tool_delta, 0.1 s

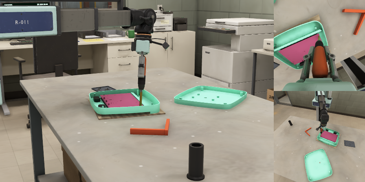R 15 309 1593, -7 99 -16, -8 -16 -98, 30. Base. Camera 473, 0 23 97, 100 1 0

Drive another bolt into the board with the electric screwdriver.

R504493510496498500490 B500500500
